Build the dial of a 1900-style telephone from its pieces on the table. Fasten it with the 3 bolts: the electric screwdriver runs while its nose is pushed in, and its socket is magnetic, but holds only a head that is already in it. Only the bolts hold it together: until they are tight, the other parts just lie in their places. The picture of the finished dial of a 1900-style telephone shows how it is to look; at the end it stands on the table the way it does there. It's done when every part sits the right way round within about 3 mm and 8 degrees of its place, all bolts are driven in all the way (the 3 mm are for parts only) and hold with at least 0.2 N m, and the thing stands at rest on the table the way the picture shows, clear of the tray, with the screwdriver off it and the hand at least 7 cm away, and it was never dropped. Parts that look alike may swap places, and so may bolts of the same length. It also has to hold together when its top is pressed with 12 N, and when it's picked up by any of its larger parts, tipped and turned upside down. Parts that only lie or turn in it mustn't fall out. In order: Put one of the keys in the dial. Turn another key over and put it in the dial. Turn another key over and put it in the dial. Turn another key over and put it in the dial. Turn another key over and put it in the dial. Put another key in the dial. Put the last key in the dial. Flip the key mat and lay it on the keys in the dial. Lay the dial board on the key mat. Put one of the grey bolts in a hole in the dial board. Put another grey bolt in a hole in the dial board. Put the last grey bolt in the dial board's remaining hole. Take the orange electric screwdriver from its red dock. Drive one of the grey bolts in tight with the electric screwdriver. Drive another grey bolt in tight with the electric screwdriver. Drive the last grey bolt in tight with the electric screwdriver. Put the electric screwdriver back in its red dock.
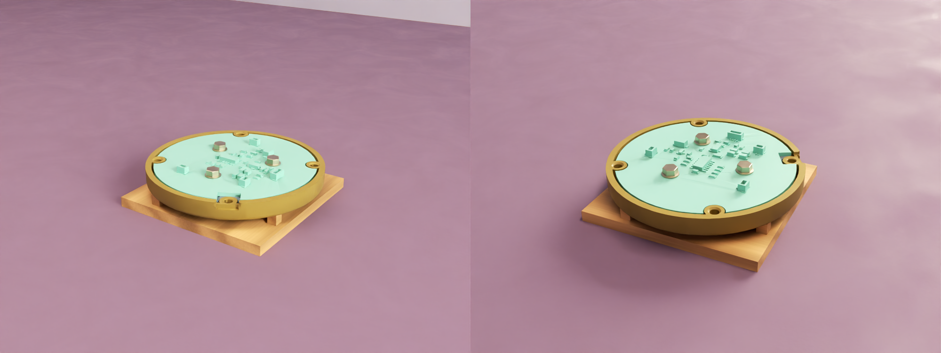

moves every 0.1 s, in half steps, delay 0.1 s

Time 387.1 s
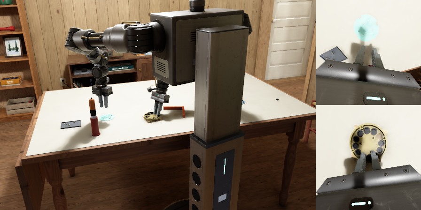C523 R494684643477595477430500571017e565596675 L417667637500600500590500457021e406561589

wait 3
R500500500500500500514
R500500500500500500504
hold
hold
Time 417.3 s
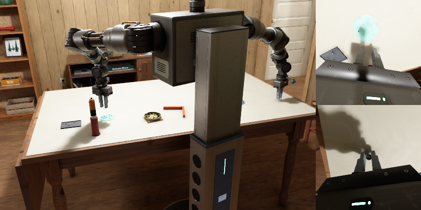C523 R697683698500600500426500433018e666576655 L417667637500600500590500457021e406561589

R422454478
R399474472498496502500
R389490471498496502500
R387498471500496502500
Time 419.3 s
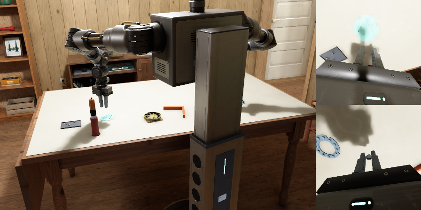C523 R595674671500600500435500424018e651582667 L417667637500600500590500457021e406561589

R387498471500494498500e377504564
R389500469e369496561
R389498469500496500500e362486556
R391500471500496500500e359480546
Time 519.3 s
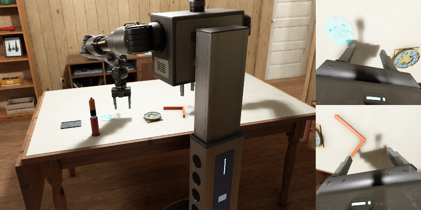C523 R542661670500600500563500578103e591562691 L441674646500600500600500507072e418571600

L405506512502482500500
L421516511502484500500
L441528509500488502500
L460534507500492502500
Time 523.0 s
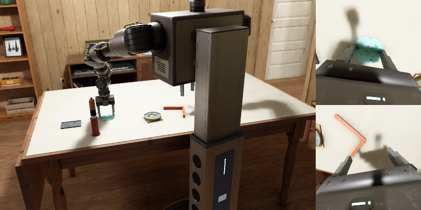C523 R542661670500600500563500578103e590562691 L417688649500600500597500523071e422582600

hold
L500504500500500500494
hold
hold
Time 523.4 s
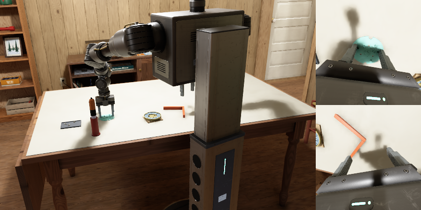C523 R542661670500600500563500578103e590562691 L417688649500600500597500523064e422582600

hold
L500504498500500500494
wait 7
L500496500
L500480500
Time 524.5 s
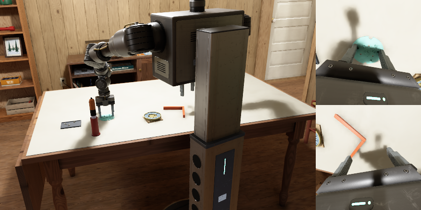C523 R542661670500600500563500578103e591562691 L417688649500600500597500523064e422582600

L506458500500502500500
L518438499500506500500
L546436494500516498500e476446496
L578448492500528498500
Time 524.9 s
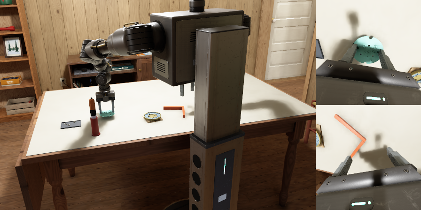C523 R542661670500600500563500578103e590562691 L419679649500600501598500520064e418576599

L599470488498536500500
L611486489498540500500
L615496488500542498500
L613498489500542498500
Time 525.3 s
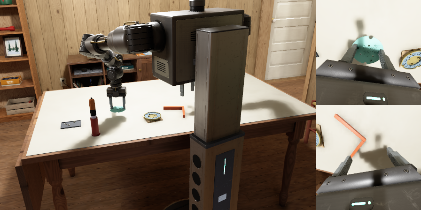C523 R542661670500600500563500578103e590562691 L439674647500600500600500495064e418570600

L611500487500542500500
L613502487500542500500
L613502485500542500500
L613502487498540500500
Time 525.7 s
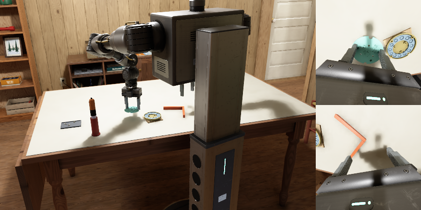C523 R542661670500600500563500578103e590562691 L461674644500600500594500467064e425570607

L607504487500538500500
L597506488500536498500e561504537
L581512489500530498500
L564518493500524500500
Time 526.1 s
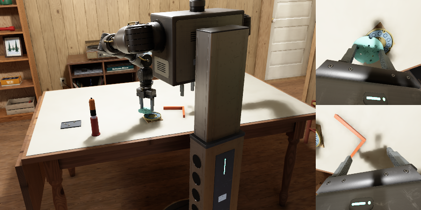C523 R542661670500600500563500578103e590562691 L482675642500600500582500443064e437572614

L542526495500516500500
L520528496
L504522498
L500512500
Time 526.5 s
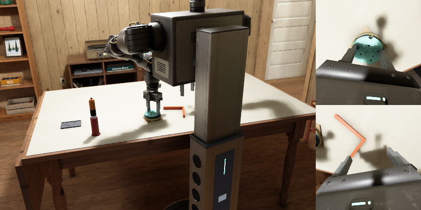C523 R542661670500600500563500578103e591562691 L489680641500600500577500436064e445575617

hold
hold
hold
hold
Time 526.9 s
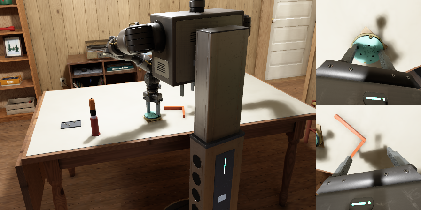C523 R542661670500600500563500578103e591562691 L489681641500600500577500436064e445576617

hold
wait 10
L500504498
L500508498
L500510500
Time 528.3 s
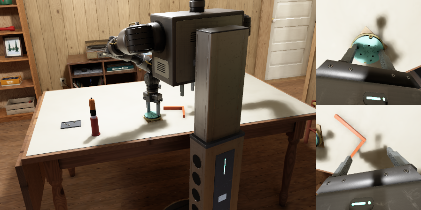C523 R542661670500600500563500578103e591562691 L489681641500600500577500436064e445576617

L500510500
L500508500
hold
hold
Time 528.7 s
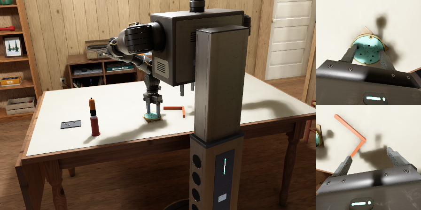C523 R542661670500600500563500578103e591562691 L489683641500600500577500436064e446578617

hold
hold
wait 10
L500500500500500500514
L500500500500500500505
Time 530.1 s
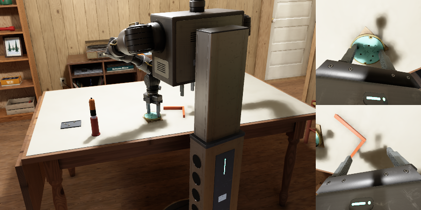C523 R542661670500600500563500578103e591562691 L489683641500600500577500436064e446578617

hold
L500500500
hold
hold
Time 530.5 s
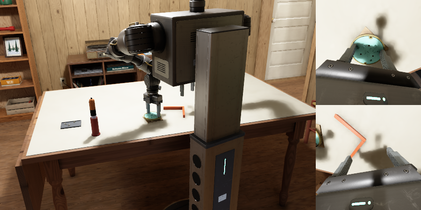C523 R542661670500600500563500578103e591562691 L489683641500600500577500436069e446578617

hold
L500498500
L500496500500500500509
L500494500
L500494500
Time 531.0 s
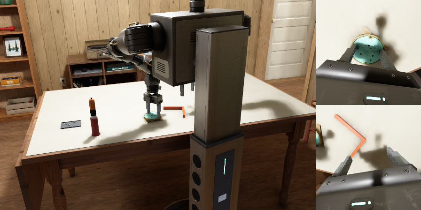C523 R542661670500600500563500578103e591562691 L489683641500600500577500436069e446578617

L500490500
L500488500
L500486500
L500486500
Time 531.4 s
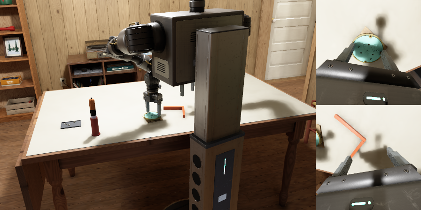C523 R542661670500600500563500578103e591562691 L489680641500600500577500436078e445576617

L500490500
hold
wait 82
L500488500
L500472500
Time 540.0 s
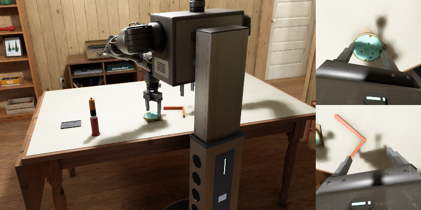C523 R542661670500600500563500578103e591562691 L489679641500600500577500436078e445575617

L500456500
L500448498
L498450498
L498460500
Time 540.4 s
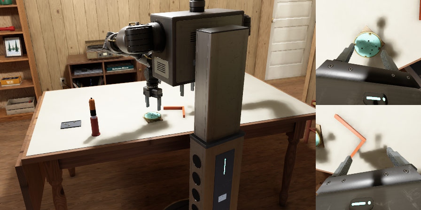C523 R542661670500600500563500578103e591562691 L490672641500600500577500436078e443570618

L500478500
L500490500
hold
hold
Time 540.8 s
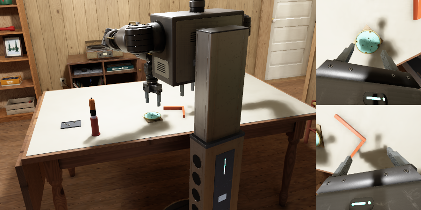C523 R542661670500600500563500578103e591562691 L489666641500600500577500436078e442566618

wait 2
L502500500 B500500497
R508500501500502500500 L506500503500502500500 B500500488
R524500502500506500500 L519500510500506500500 B500500474
R544500500500510500500 L534500519500510500500 B500500459
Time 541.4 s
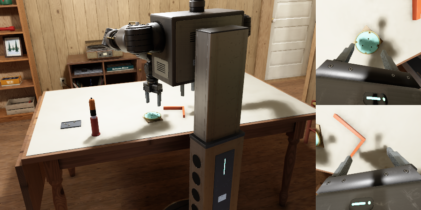C523 R544661670500600500564500577103e593562691 L491666642500600500576500435078e443566619

R556500499500512500500 L546498522500512500500 B500500446
R556500495500512500500 L548498520500512500500 B500500436
R549500492500512500500e546494492 L541498515500512500500 B501500430
R535500489500510500500 L531500509500510500500 B501500427
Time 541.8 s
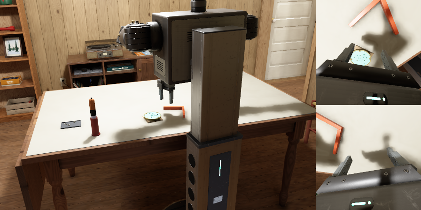C523 R571661668500600500579500561103e622562681 L513666652501600500559499420078e462566636

R521500492 L518500504 B500500427
B500500431
R498498500 L496498498 B500500437
R485498507500496500500 L486498499500498500500 B500500445
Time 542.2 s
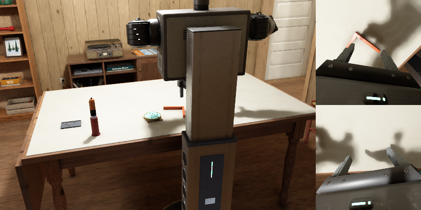C523 R601661657500600500592500538103e653562659 L541666658500600499537499407078e488566652

R473498514500494500500 L474500500500494500500 B500500457
R463498519500492500500 L464500501500490500500 B500500471
R456498526500488500500 L454500502500488500500 B500500486
R450498528500486500500 L450500502500488500500
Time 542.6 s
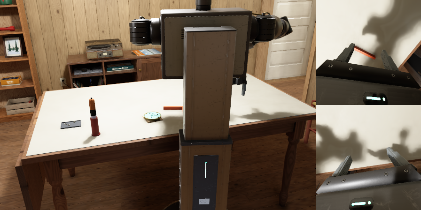C523 R611661652500600500596500529103e663562647 L551666658500600499527499404078e498566660

R454498524500488500500 L454500500500488500500
R467500515500492500500 L468500499500492500500
R485500507 L484500497
R496500502 L496500498500498500500
